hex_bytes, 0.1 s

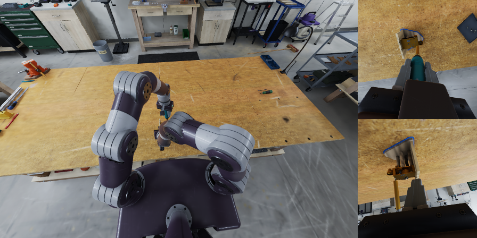R -131 758 400, -23 70 68, -96 -7 -25, 0. L -83 661 464, 0 100 0, 97 0 -26, 29. Base. Camera 913, 0 84 54, 100 0 0

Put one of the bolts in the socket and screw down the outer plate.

80980F8678037D17CDFFF7FF803807800800800FFF800800800
